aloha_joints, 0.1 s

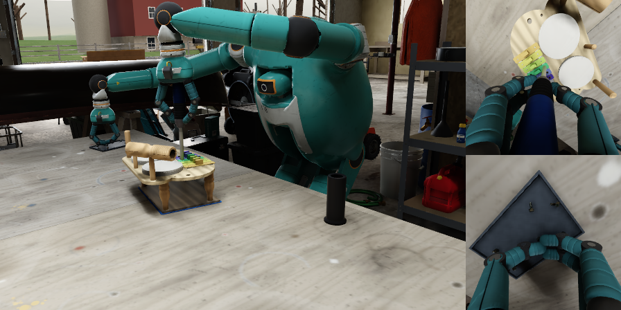R joints 55 69 -25 63 -109 89 -153, 526 -538 5, 0 -1 -100, 88 -47 0, 0, tips 0 -5 129, 12 3 130, -12 5 130. L joints 108 46 -65 73 -88 102 6, 579 119 203, -4 1 -100, 69 -72 -4, 17, tips 0 18 145, 12 -18 146, -12 -15 147. Torso joints 416. Base. Camera 1105 1008 383, -59 -76 -26, -79 62 -3
[1.893, 0.798, -1.132, 1.281, -1.529, 1.775, 0.105, 0.13, 0.000, 0.018, 0.145, 0.012, -0.018, 0.146, -0.012, -0.015, 0.147, 0.956, 1.201, -0.430, 1.106, -1.897, 1.549, -2.662, 0.00, 0.000, -0.005, 0.129, 0.012, 0.003, 0.130, -0.012, 0.005, 0.130, 0.416, 0.000, 0.000, 0.000]

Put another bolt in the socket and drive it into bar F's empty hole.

[1.888, 0.797, -1.133, 1.276, -1.530, 1.772, 0.099, 0.02, 0.000, -0.008, 0.131, 0.012, 0.009, 0.133, -0.012, 0.002, 0.140, 0.947, 1.207, -0.427, 1.136, -1.893, 1.554, -2.641, 0.00, 0.000, -0.004, 0.127, 0.012, 0.003, 0.129, -0.012, 0.004, 0.129, 0.416, 0.000, 0.000, 0.000]
